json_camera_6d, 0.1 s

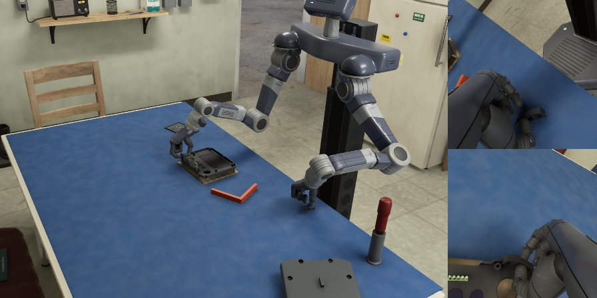R -179 41 1975, 5 95 32, -97 12 -19, 0, tips 17 34 107, 19 53 108, 7 44 67, -10 42 60, -21 41 54. L 300 208 1710, 0 92 38, 29 37 -88, 10, tips 17 -29 107, 17 -65 108, 7 -44 75, -10 -40 66, -21 -39 59. Base. Camera 1728, 2 -89 -45
{"right": {"position": [-0.179, 0.041, 1.975], "rotation": [0.219, 0.303, -0.927, -0.974, 0.118, -0.191], "gripper": 0.000, "thumb": [0.017, 0.034, 0.107], "index": [0.019, 0.053, 0.108], "middle": [0.007, 0.044, 0.067], "ring": [-0.010, 0.042, 0.060], "little": [-0.021, 0.041, 0.054]}, "left": {"position": [0.300, 0.208, 1.710], "rotation": [0.956, -0.110, 0.270, 0.292, 0.366, -0.884], "gripper": 0.010, "thumb": [0.017, -0.029, 0.107], "index": [0.017, -0.065, 0.108], "middle": [0.007, -0.044, 0.075], "ring": [-0.010, -0.040, 0.066], "little": [-0.021, -0.039, 0.059]}, "base": [0.000, 0.000, 0.000]}

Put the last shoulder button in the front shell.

{"right": {"position": [-0.180, 0.042, 1.977], "rotation": [0.220, 0.326, -0.919, -0.975, 0.110, -0.194], "gripper": 0.000, "thumb": [0.018, 0.036, 0.105], "index": [0.019, 0.051, 0.107], "middle": [0.007, 0.044, 0.067], "ring": [-0.010, 0.041, 0.060], "little": [-0.021, 0.041, 0.055]}, "left": {"position": [0.300, 0.208, 1.710], "rotation": [0.956, -0.110, 0.271, 0.292, 0.365, -0.884], "gripper": 0.010, "thumb": [0.017, -0.029, 0.107], "index": [0.017, -0.065, 0.108], "middle": [0.007, -0.044, 0.075], "ring": [-0.010, -0.040, 0.066], "little": [-0.021, -0.039, 0.059]}, "base": [0.000, 0.000, 0.000]}
